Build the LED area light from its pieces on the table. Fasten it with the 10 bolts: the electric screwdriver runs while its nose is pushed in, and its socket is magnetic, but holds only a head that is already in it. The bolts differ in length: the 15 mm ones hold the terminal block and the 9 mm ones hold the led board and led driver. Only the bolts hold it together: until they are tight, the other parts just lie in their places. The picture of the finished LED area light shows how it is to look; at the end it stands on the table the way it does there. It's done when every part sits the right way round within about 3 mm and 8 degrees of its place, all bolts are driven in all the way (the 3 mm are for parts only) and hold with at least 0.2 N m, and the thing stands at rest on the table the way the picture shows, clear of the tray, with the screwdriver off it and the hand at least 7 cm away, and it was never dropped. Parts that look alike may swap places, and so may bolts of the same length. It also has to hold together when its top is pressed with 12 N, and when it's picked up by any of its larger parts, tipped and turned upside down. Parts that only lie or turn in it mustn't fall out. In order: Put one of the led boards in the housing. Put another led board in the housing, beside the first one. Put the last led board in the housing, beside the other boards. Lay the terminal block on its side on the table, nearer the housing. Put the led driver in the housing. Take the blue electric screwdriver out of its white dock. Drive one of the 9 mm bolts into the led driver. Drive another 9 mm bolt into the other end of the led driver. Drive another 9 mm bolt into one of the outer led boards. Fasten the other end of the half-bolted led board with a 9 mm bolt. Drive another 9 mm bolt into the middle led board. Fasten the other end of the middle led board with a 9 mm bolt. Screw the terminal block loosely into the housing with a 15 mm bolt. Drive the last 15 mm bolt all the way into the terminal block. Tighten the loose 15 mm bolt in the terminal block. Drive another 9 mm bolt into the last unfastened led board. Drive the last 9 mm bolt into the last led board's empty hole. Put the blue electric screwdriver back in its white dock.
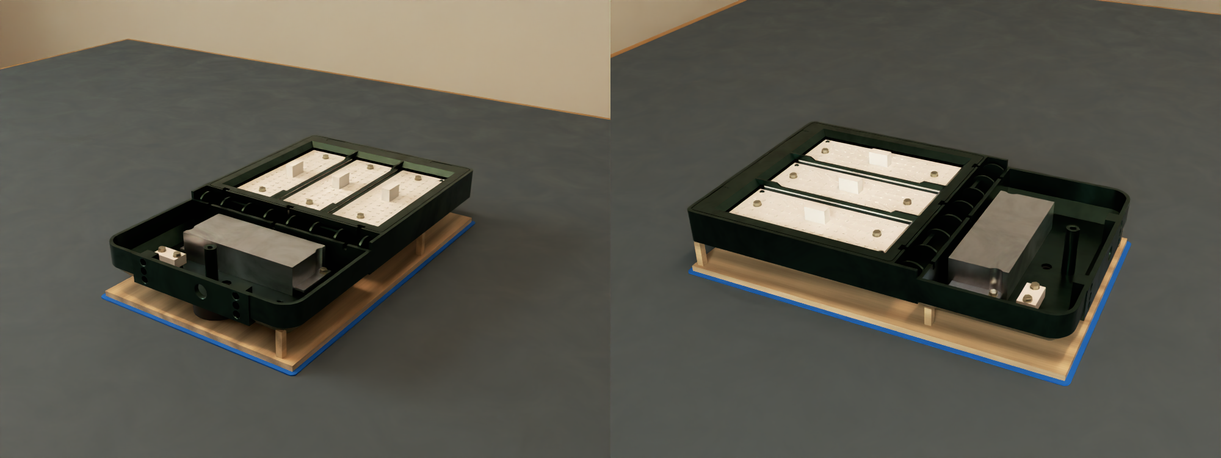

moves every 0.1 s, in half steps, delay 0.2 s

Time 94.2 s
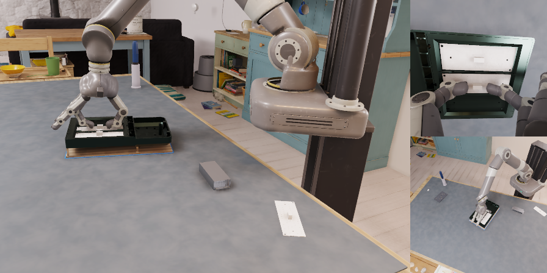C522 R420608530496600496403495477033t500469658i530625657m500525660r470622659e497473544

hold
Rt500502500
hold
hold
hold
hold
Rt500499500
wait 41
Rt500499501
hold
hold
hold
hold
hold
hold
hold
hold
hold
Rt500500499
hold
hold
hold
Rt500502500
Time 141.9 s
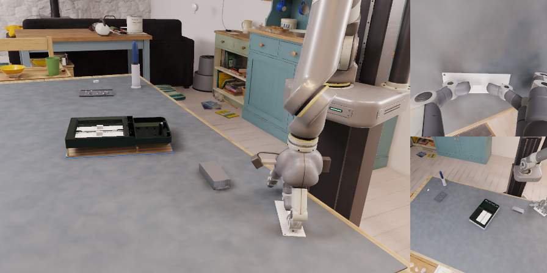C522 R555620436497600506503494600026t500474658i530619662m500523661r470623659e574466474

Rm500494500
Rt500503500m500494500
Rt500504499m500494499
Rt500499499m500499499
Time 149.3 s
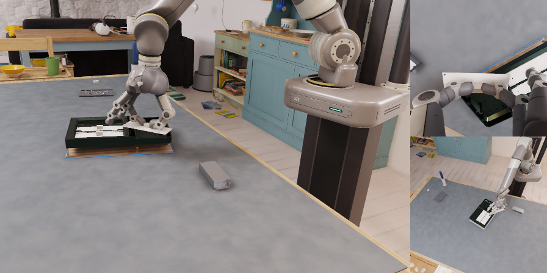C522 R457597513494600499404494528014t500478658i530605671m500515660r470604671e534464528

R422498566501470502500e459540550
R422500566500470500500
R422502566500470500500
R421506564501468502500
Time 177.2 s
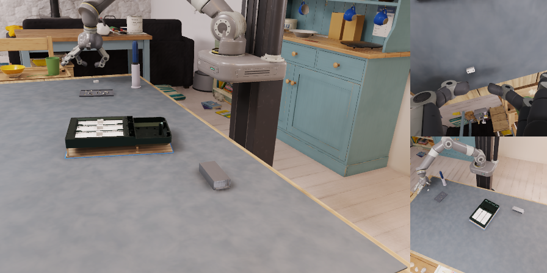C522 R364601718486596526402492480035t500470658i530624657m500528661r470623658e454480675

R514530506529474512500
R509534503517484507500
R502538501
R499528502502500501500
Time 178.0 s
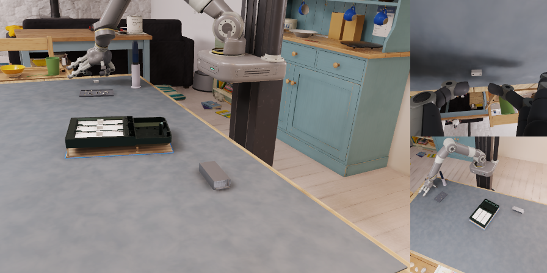C522 R366611720470585543410490457035t500470658i530624657m500528661r470623658e448481659

hold
hold
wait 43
R500508500
R502522501
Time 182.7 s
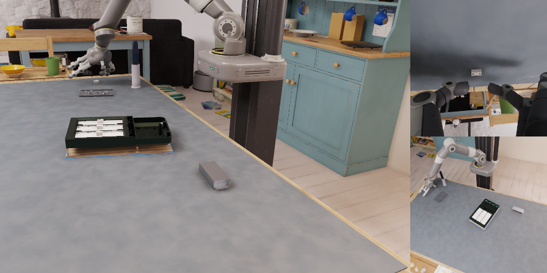C522 R366611720470585543410490457035t500470658i530624657m500528661r470623658e448481658

R502532501500498500500
R500532500
R498524499
R500518500
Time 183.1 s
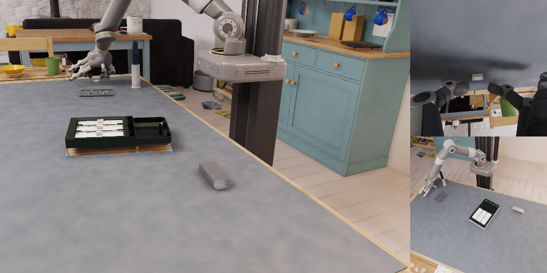C522 R367616721470585543411490456035t500470658i530624657m500528661r470623658e445485657

R500510500
hold
Rt500499501
hold
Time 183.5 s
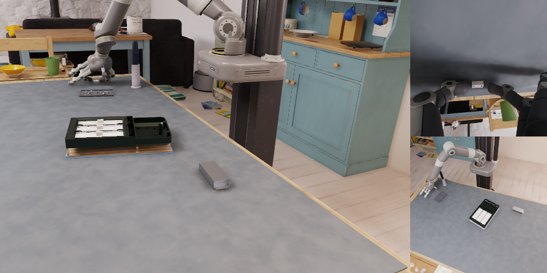C522 R366619721470585543411490456035t500470657i530624657m500528661r470623658e444487656

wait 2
Rt500498501
R501504498
R501506498t500501501m500498499
Rt500505501m500494500
hold
Rm500495500
Rm500495500
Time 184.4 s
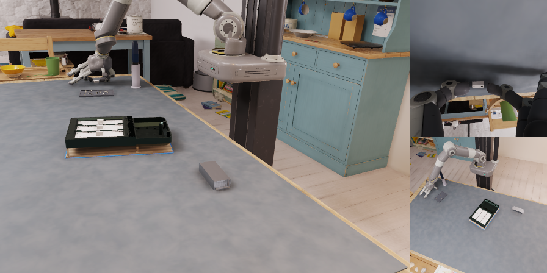C522 R367619721470585543411491456029t500472657i530624657m500524660r470623658e444487656

Rt500502501m500495500
Rt500503500m500495500
Rt500504500m500495500
Rt500504500m500495500
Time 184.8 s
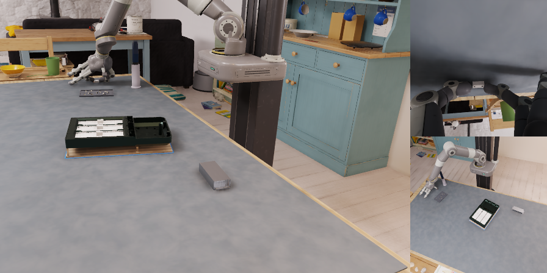C522 R367619721470585543411491456021t500474658i530624657m500519660r470623658e444487656

Rt500504501m500500499
Rt500500499m500498499r500500499
Rt500500499i500498502m500498498r500499501
Ri500497503r500498502
Ri500496503m500498499
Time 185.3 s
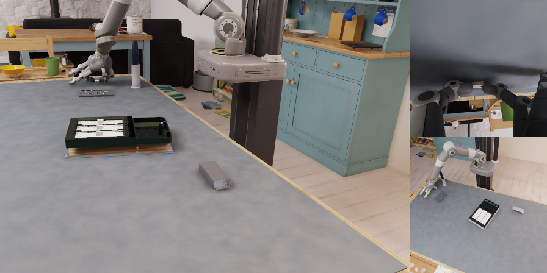C522 R367619720470585543411491456017t500477658i530624657m500517660r470622660e444487656

Ri500497503r500499500
Ri500498502r500499501
Ri500496503
Ri500498502r500497503
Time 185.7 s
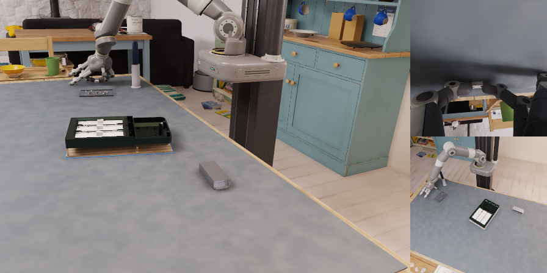C522 R366619720470585543411490456018t500476657i530621660m500516660r470619662e444487656

Ri500499501r500499501
R502504499m500498500
hold
R502500499
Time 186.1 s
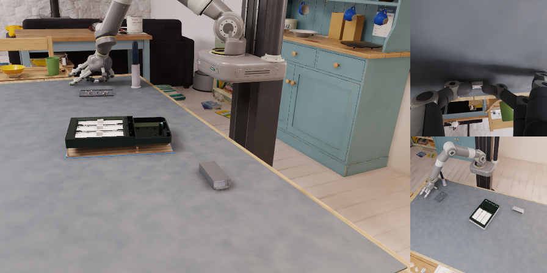C522 R366619720469585543411490456017t500476657i530619662m500516660r470618663e444487656

R501490498
R498484486499498498500t500501500m500497499
R488484466496494495500t500502500
R479488446492490494500
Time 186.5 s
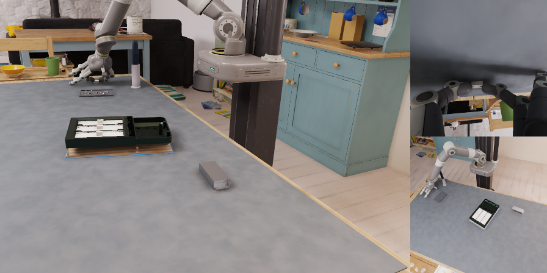C522 R366618720469585543411490456017t500476657i530619662m500516660r470619662e445485656

R472492429489486493500
R467492414489482493500
R463492407487482491500
R465494404487482491500
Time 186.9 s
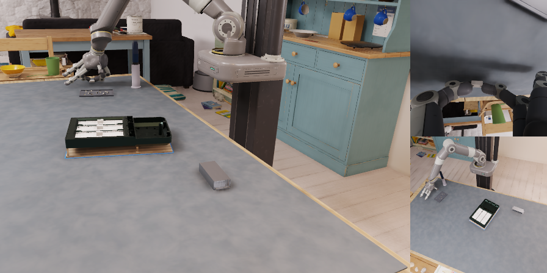C522 R361616706470589535415492449016t500476658i530619662m500516660r470619662e448483661

R465494406485482492500
R470492407485482492500e497512526
R475492409487482491500
R494492410487484491500
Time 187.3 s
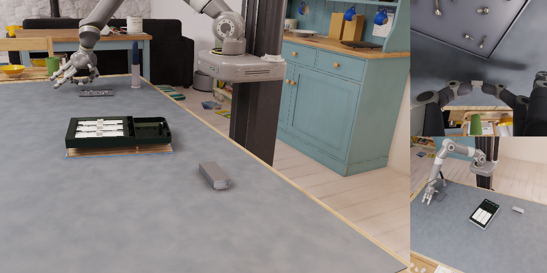C522 R354614684472593522422492438016t500476658i530619662m500516660r470619662e448484666

R523494411487486491500
R545496415489486491500
R557500418489486491500
R558502417491486490500
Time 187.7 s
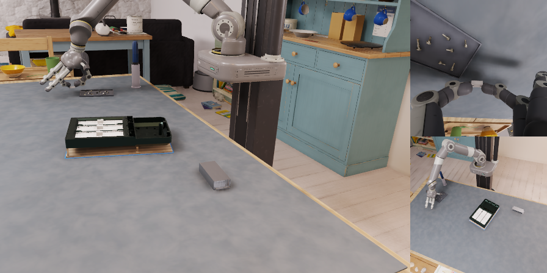C522 R355613664477597511430491430016t500476658i530619662m500516660r470619662e449482665

R559506419491486490500e511486501
R557508420490486488500
R558508422490488488500
R558506417490488488500
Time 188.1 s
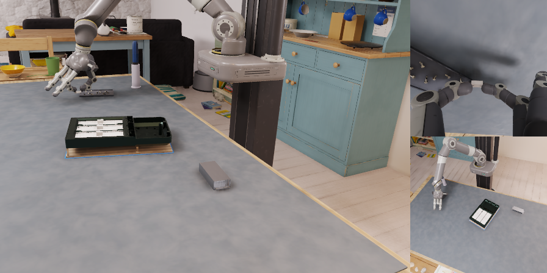C522 R368614646483598502437490423016t500476658i530619662m500516660r470619662e452478664

R562506414492486488500
R558508417492486488500
R553508421492488488500
R543508437488490483500
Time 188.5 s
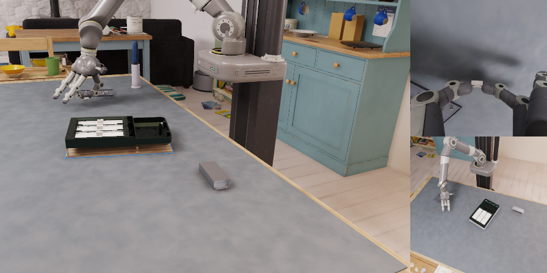C522 R382616627491599495445491417016t500476658i530619662m500516660r470619662e452477661

R524508463484492476500
R505506488481494470500
R498504501477496465500
R495502504475496466500
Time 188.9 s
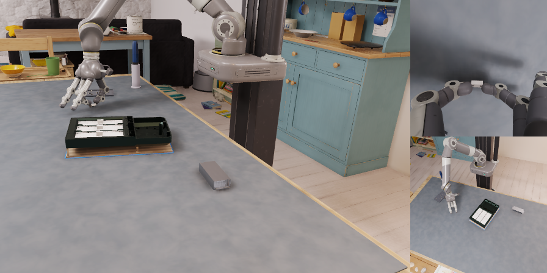C522 R390617615507599486450491414016t500476658i530619662m500516660r470619662e448484666

R493502504475496466500
R495504504477496465500
R495506504479496467500
R495504504482496470500
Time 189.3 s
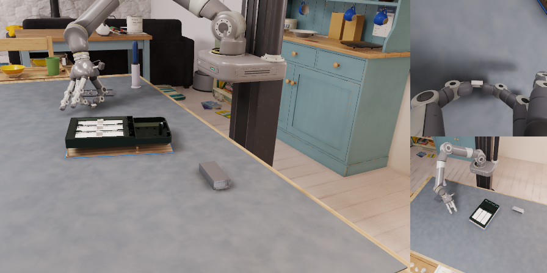C522 R390618615532590470450489414016t500476658i530619662m500515660r470619662e441500674

R497504503484498476500
R499504502489500485500
R499504504495500489500
R499506502
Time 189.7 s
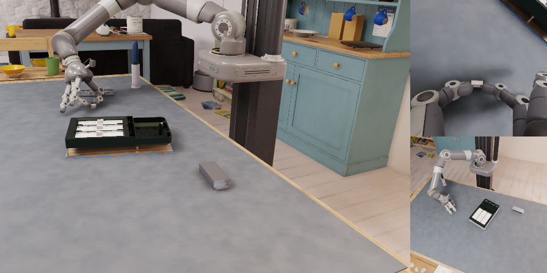C522 R389619615550577460450488414016t500476658i530619662m500515660r470619662e436513675

R501510502
R501508502
hold
hold
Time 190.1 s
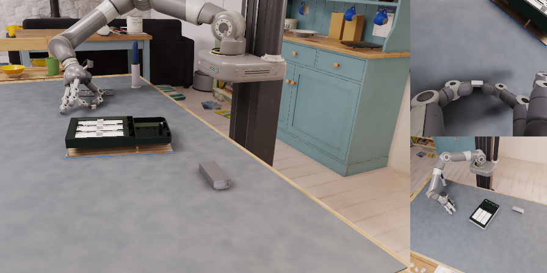C522 R389620615553574459450488414016t500477657i530619662m500516660r470619662e435515674

Rm500497499
hold
hold
hold
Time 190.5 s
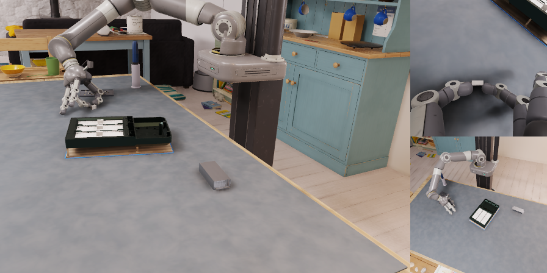C522 R389620616553574459450489414016t500477657i530619662m500516661r470619662e435515674

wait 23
Rm500498499
Rt500500501m500499500
Rt500499500m500501500
Rt500497500m500503500
Rt500496500m500504500
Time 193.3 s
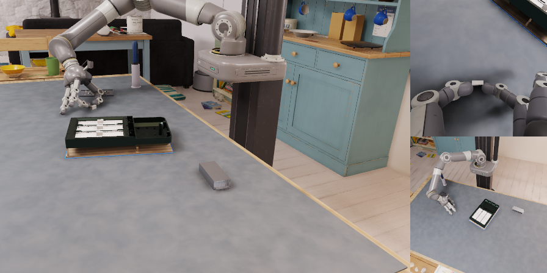C522 R389620616553575459450489414016t500477657i530619662m500517661r470619662e435515674

Rt500495500m500506500
Rt500495500i500503498m500508499r500502498
Rt500497500i500504497r500506494
Rt500499501i500504496r500507494
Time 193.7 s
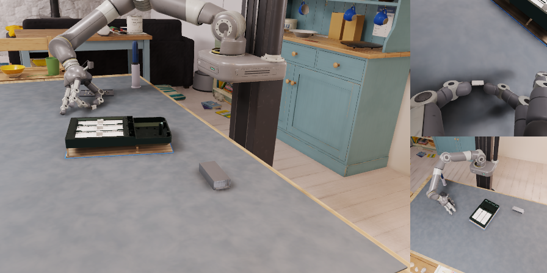C522 R389621616553575459450488414027t500472657i530620662m500522661r470620662e435515674

Ri500503497r500506495
Ri500503497r500505495
Rr500502498
Ri500501499
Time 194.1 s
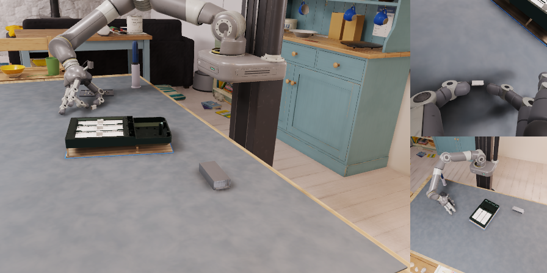C522 R389621616553575459450489414032t500471658i530624658m500526660r470624658e435515674

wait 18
R503498497
R515494489e505494509
R525492486501500504500
R525492492507498510500
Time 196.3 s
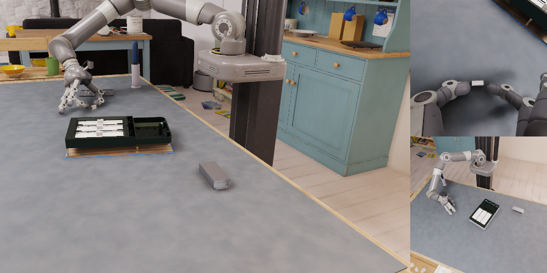C522 R390620615553574459450489414032t500471658i530624657m500527660r470625657e435515675

R521494500513498517500
R514500506518500524500
R512502511519498530500
R510502512521498529500
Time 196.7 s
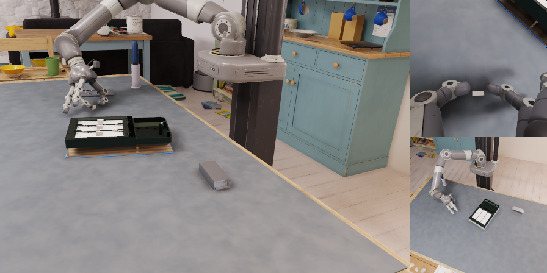C522 R395619614545582465452490413032t500471658i530624657m500527660r470625657e440503676

R510502512521498529500
R512502511521498529500
R512500511521498529500
R509502510521498529500
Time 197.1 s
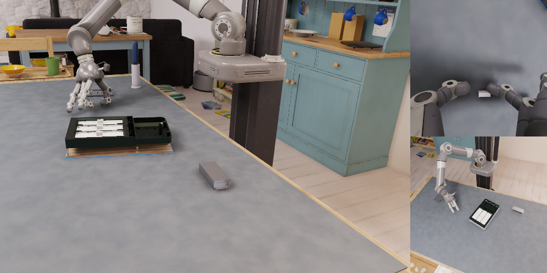C522 R397620617526594479455493411032t500471658i530624657m500527660r470625657e446488671

R509502508518498526500
R508500506515498521500
R504500505510500514500
R499500504
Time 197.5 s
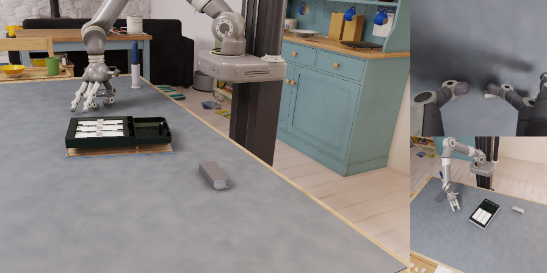C522 R398620619506600493457497410032t500471658i530624657m500527660r470625657e452477661

R495500504
R491500505
R489500503
R489498503
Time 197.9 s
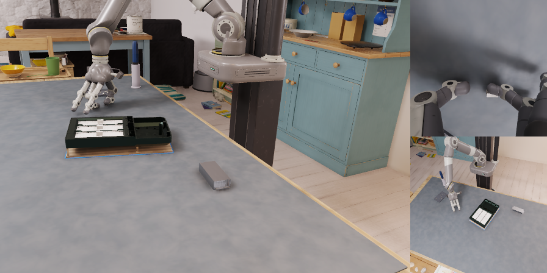C522 R398620620502600496457498410032t500471658i530624657m500527660r470625657e453477659

R491498505
R491498505
R493494504t500494500m500506500
R498486501
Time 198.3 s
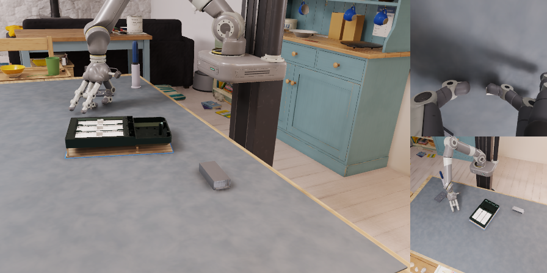C522 R395620621502600496457498410032t500471658i530624657m500526660r470625657e452477660

R503478495t500494500m500506500
R498472488t500493504m500507505
R490472482t500496502m500504503
R483476480t500493507m500507508
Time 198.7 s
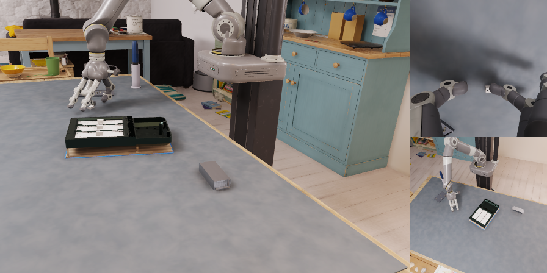C522 R395616621502600496457498410043t500466658i530624657m500532660r470625657e454475660

R484482482t500495507
hold
Rt500497503
R500500500t500497502
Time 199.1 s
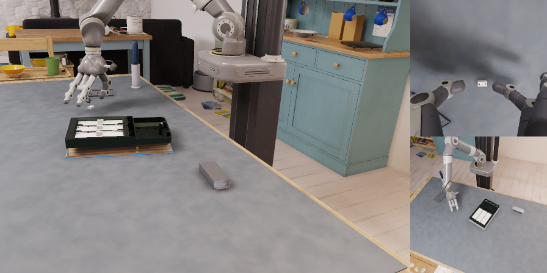C522 R392611617502600497457498410058t500459665i530624657m500540668r470625657e454475658

Rt500499500
Rt500501498
Rt500502498
Rt500501499
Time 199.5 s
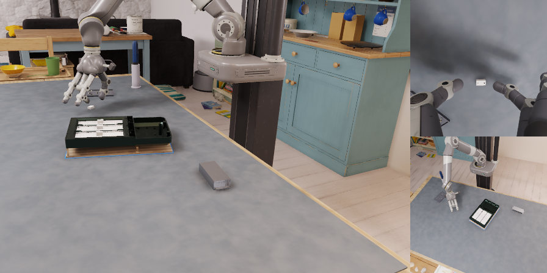C522 R392611617502600497457498410062t500456668i530624657m500541669r470625657e454475658

hold
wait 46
R503500495t500498503m500502503
R514496483500506500500
R528490468500514500500t500497507m500505509
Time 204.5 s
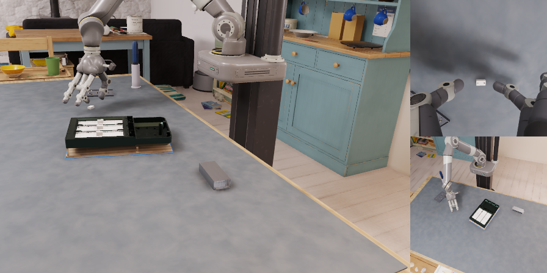C522 R392611616502600496457498410061t500457667i530624657m500541669r470625657e454475658

R540486454500522500500t500497507m500504507
R550482443500528500500t500498505m500504505e522472464
R559480434500534500500t500493503m500506502
R563478426500536500500t500496501m500503500
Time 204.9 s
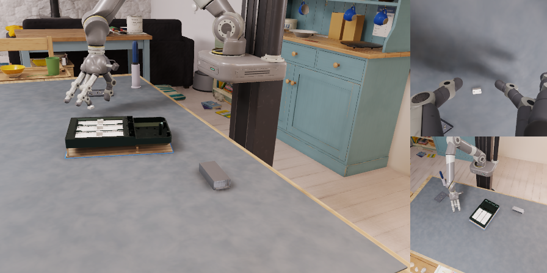C522 R401608607501600496443498418071t500452675i530624657m500547678r470625657e458470652

R565478424502536499500t500489500m500509500
R563478426502534499500t500494500m500505500
R563480426499534498500t500488500m500511500
R565480426499536498500t500496500m500504500
